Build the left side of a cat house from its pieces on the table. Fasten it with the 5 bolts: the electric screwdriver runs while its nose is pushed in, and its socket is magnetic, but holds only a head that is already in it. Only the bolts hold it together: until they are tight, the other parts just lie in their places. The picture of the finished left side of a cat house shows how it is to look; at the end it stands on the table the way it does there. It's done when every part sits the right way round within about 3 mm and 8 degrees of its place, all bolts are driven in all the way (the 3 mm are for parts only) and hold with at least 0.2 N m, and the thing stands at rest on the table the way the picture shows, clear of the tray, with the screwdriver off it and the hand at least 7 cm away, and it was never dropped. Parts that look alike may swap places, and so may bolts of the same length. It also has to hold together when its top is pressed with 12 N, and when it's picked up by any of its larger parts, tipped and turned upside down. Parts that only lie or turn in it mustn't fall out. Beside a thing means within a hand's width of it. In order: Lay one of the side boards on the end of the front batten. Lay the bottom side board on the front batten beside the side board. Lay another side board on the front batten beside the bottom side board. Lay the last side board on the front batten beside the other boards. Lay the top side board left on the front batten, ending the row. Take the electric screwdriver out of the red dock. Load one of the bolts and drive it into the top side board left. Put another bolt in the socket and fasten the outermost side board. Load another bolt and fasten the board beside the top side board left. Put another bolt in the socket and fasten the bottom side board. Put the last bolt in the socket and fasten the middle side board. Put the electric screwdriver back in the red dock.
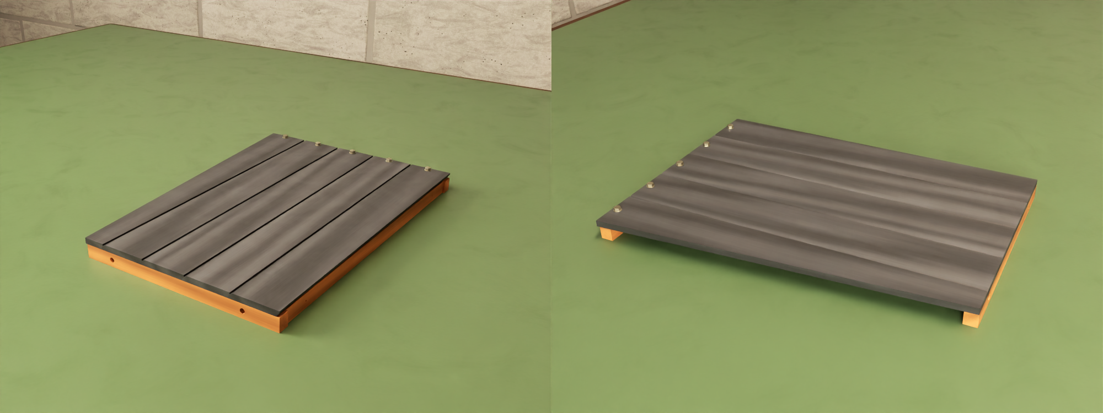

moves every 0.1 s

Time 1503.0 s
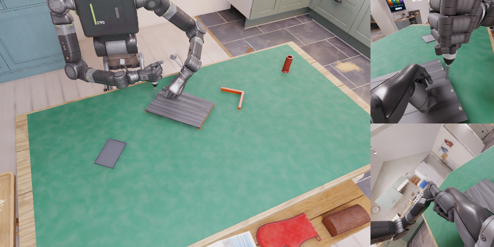C550 R471719532561497579579490439000t564595580i522536566m505535567r489532564l472540571e353738542 L475761516456588519539500592004t517467606i518439608m506457574r490459566l479461559e516717606

R495499499501500498500
R494501506497500497500
R492503514492500495500
R489505521487500494500
R487508525484500493500
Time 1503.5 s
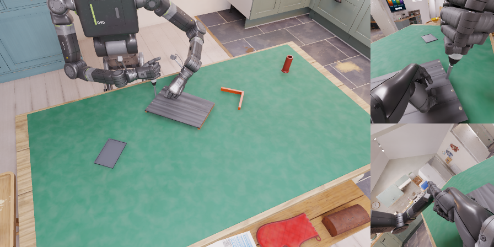C550 R467720538561503579578477441000t564595580i522536566m505535567r489532564l472540571e350740546 L475761516456588519539500592004t517467606i518439608m506457574r490459566l479461559e516717606

R487511526483500492500
R489513524483500492500
R490513521485500493500
R492511516489500495500
R495505507 L500500499
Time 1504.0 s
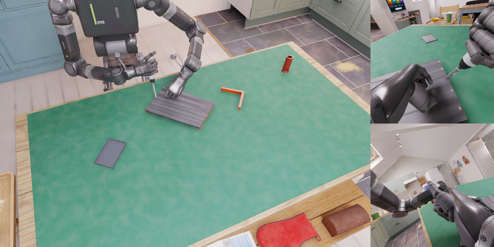C550 R463726549562516576574455449000t565595580i522536566m505535567r488532564l472540571e346743556 L475760516456588519539500592004t517467606i518439608m506457574r490459566l479461559e516717606

R498499502499499499500
R498495501
R498492502
R497491503
R498492503
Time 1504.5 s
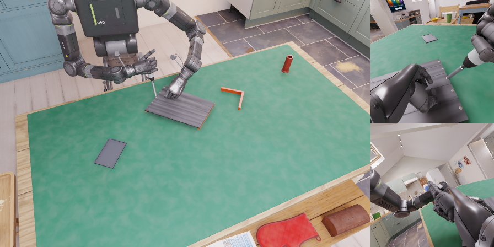C550 R462723550562516577574455450000t565595580i522536566m505535567r488532564l472540571e346743556 L475761516456588519539500592004t517467606i518439608m506457574r490459566l479461559e516717606

R499495501
hold
hold
hold
hold
R499499500499500500500
hold
hold
R499499499
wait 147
R499495498500501500500 L499498499
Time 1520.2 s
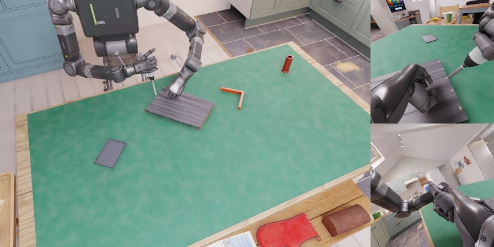C550 R462723550562516577574455450000t565595580i522536566m505535567r488532564l472540571e345743556 L475761516456588519539500592004t517467606i518439608m506457574r490459566l479461559e516717606

R498488496501502500500 L499495498
R496481488503504501500 L499487498499499499500
R495476477504505501500e495495483 L499477497497499499500
R493475464505506501500 L502465494496499498500
R490479453505507501500 L505457489494499497500
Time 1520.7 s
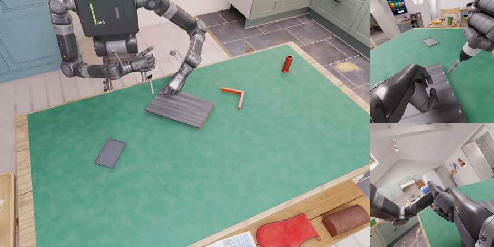C550 R461714542567512573571459442000t565595580i522536566m505535567r488532564l472540571e343741551 L475752515457589515538503592004t517467606i518439608m506457574r490459566l479461559e518715606

R487483448505507501500 L510453480492499497500
R486486446506507501500 L513454472491499497500e509493481
R486487446506506501500 L517459465491498497500
R487487445505506501500 L518466459492498497500
R488486445505507501500 L520471456492499497500
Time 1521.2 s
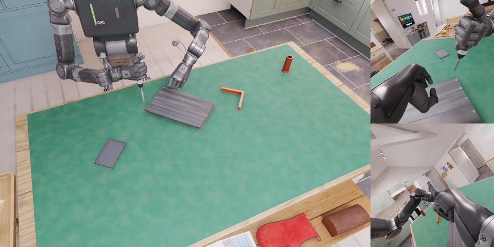C550 R455706515574506567564466431000t565595580i522536566m505535567r488532564l472540571e341737541 L482731500462592501536514592004t517467606i518439608m506457574r490459566l479461559e522711596

R488486445505507501500 L522473457492499497500
R488486447505507501500 L524474458492498497500
R488485448505507501500e498486475 L525472458491498497500
R488485448506507502500 L524471458491498497500
R488485447506507502500 L521472459492498497500
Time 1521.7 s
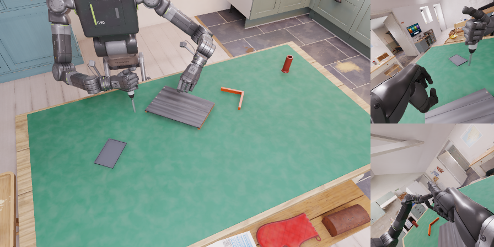C550 R450700488582501558556475421000t565595580i522536566m505535567r488532564l472540571e341731529 L495718477466593487535525590004t517467606i518439608m506457574r490459566l479461559e523708577

R489485447505507501500 L517476465493498497500
R489485447505507501500t496502499 L512482475495499497500
R488486447505507501500t494503499 L506490487497499498500
R487487448505507502500t494503499
R488488450505507502500t495503499 L499498500499500500500
